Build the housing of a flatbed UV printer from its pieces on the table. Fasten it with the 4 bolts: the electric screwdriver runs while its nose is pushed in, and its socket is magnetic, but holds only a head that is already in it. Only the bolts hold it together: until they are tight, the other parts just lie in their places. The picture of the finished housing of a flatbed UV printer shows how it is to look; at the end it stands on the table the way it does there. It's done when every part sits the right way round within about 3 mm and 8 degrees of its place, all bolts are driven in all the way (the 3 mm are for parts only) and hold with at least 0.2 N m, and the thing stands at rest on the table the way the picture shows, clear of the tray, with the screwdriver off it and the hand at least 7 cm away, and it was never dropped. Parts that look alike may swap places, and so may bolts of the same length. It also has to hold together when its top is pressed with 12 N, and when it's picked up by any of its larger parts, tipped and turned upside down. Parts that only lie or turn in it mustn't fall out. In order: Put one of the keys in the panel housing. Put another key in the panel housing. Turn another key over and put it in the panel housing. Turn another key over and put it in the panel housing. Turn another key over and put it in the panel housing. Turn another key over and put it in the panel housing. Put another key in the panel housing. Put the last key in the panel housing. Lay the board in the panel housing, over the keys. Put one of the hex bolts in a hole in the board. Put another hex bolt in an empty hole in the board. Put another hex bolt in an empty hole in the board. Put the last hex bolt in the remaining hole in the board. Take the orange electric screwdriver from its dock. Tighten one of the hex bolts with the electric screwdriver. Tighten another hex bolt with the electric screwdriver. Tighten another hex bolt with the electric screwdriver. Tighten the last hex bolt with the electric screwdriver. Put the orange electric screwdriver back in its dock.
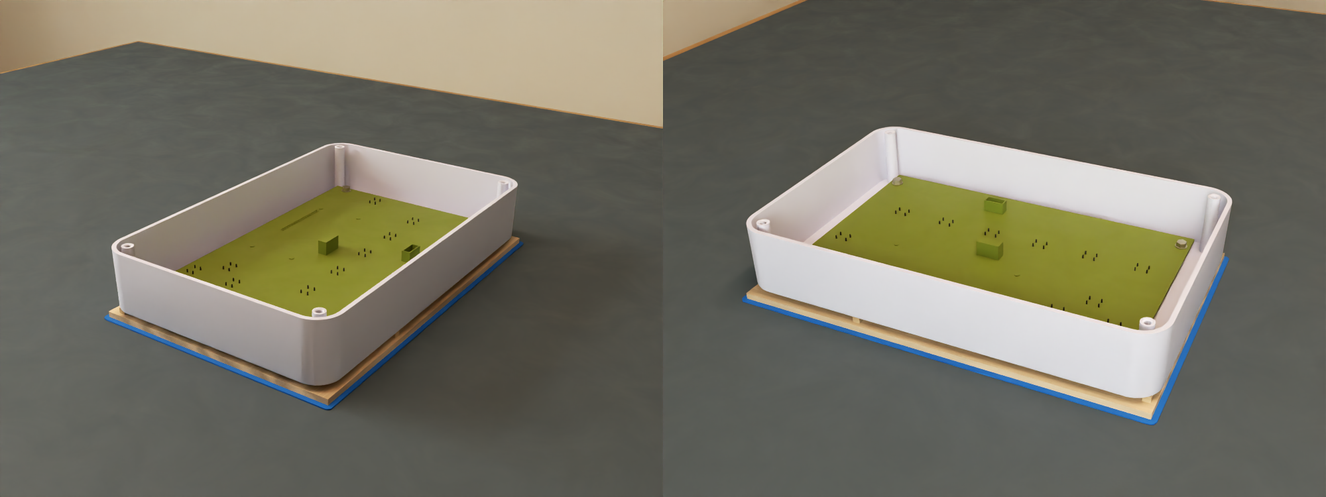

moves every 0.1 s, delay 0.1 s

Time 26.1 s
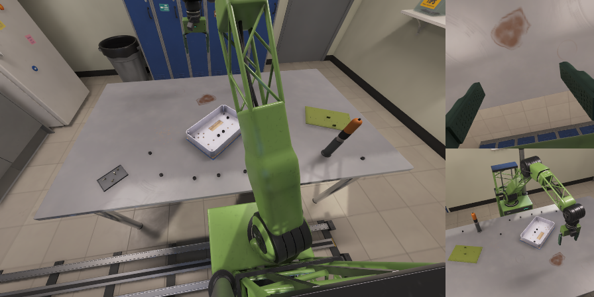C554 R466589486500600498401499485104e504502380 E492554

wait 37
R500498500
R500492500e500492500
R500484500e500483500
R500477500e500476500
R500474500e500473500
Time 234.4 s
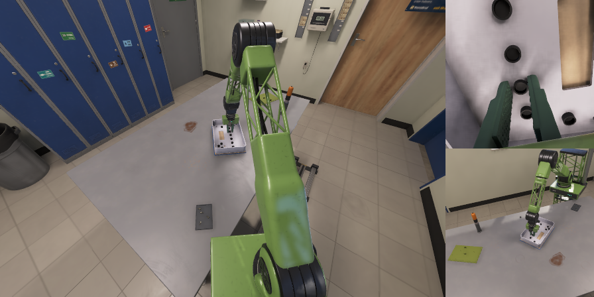C545 R514680469501600498401501483022e525526399 E496546

R501487499
R504472498
R511463496500502500500
R524466492500503500500
R536478488500505500503
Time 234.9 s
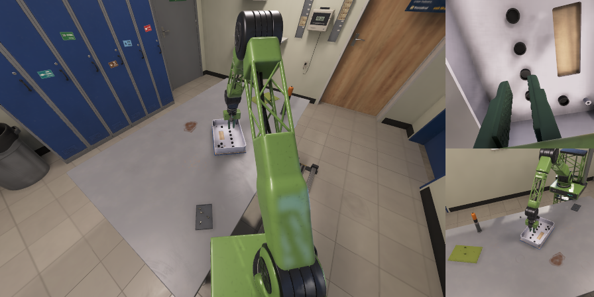C545 R517668467501600498401501484022e527519394 E496546

R545489484500506500500
R548495481500506500500
R549500479500507500500
R548500477500507500500
R546501476500507500500
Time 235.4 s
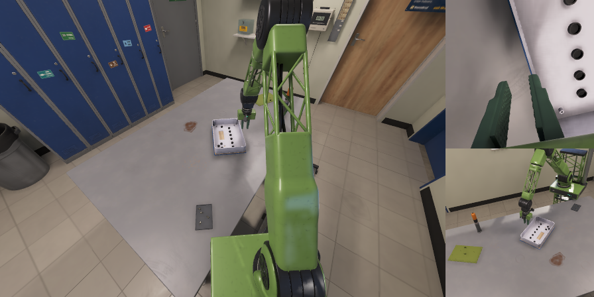C545 R542664458500600498400500496025e541511388 E496546

R545501475500506500500
R543500474500506500500
R542499473500507500500
R541500473499507499500
R538505473500506499500
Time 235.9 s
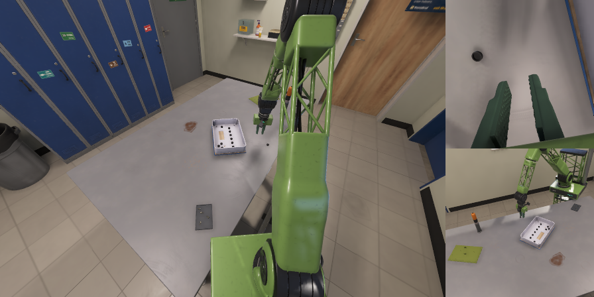C545 R565664444500600499400500508025e557505382 E496546

R531519476500505500500
R524529481500504500500
R515523489500503500500
R507508494
R503501497
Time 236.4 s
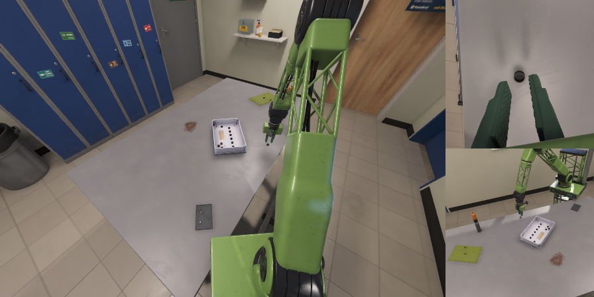C545 R578673434500600499401500516025e568507383 E496546

hold
hold
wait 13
R500501500
R499504501
R499508501499501500500
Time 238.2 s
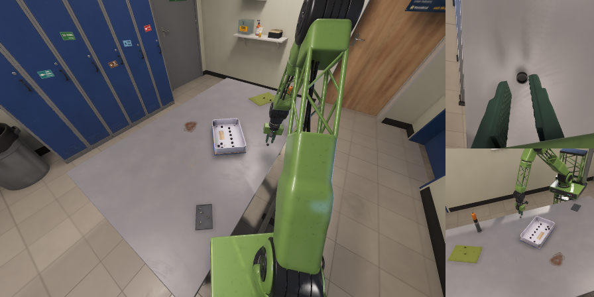C545 R578673434500600499401500516025e569507383 E496546

R499513501
R499515501
R500513501
R500509500
R500507500
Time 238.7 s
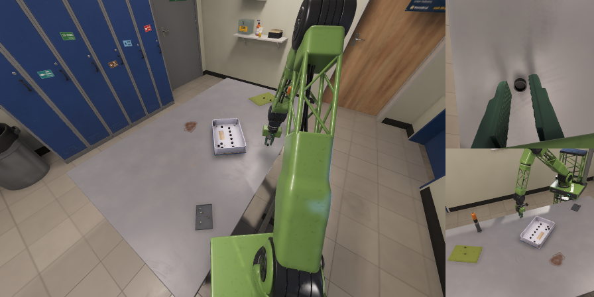C545 R578679434500600498401500516025e569512387 E496546

R500506500
R500505500
hold
R500501500
R500500500500500500483
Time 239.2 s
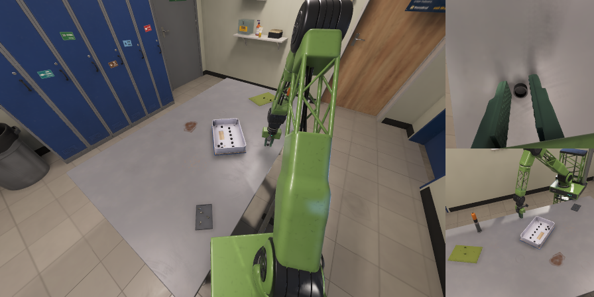C545 R578682434500600498401500516025e569514389 E496546

hold
hold
hold
hold
hold
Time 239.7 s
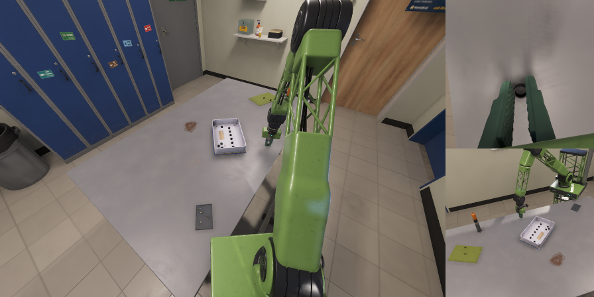C545 R578682434500600498401500516016e569514389 E496546

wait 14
R500498500
R499495500
R495487501501497500500
R490477502501492500500
R484469502501488499500
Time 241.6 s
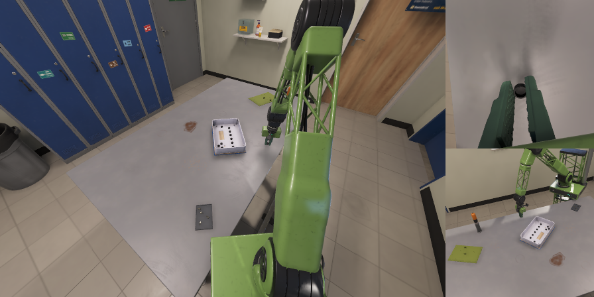C545 R576678435500600499401500513016e568512387 E496546

R479465504501485499500
R475468504502482500500
R474475503502481501500
R473486502502481501500
R472494502502482500500
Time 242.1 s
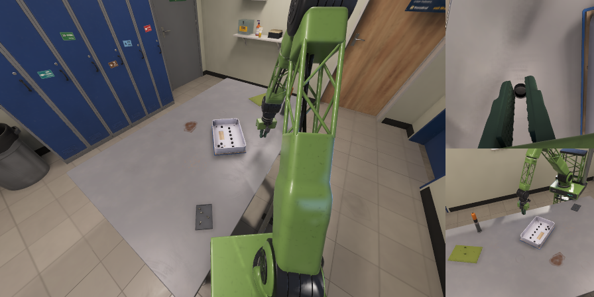C545 R565663436500600502402500483016e559501377 E496546

R472498502502482500500
R472500502501481501500
R473500501501481501500
R473500500502482501500
R473499499502482502500
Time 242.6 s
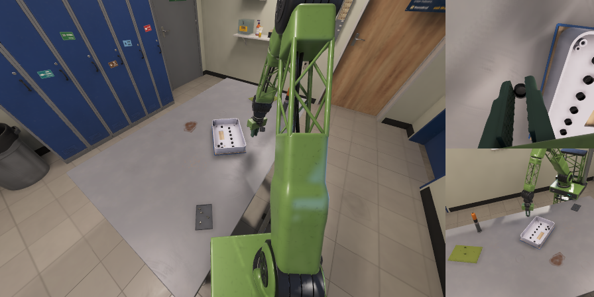C545 R550662437498600505413501450016e550499376 E496546

R473499499502482502500
R473500499501481502500
R472500498501481501500
R473501497501482501500
R473501496501482502500
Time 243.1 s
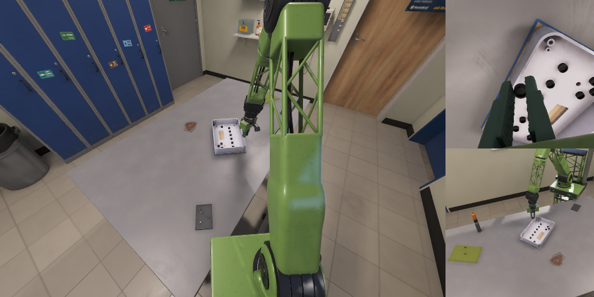C545 R536662437494600506435501424016e543499375 E496546

R474501497501481502500
R473501497501481502500
R472502497501482502500
R472506497501482502500
R472515496501481503500
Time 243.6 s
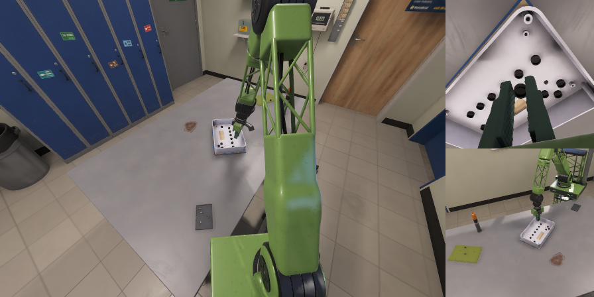C545 R521663435488599505464501407016e535499375 E496546

R474526496500481503500
R475529495500482502500
R475526495500483502500
R481517495500487502500
R488511497500492501500
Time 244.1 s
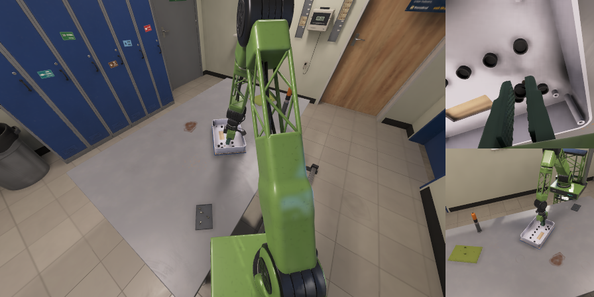C545 R507675433483599501497500400016e527508383 E496546

R495505498500496500500
R498503499
hold
R500501500
hold
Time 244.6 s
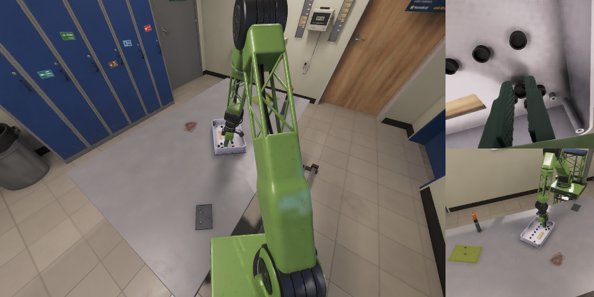C545 R505678432483599500502500400016e524510385 E496546

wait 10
R500501500
R500502500500500501500
R500503500
R500504500
R500503500
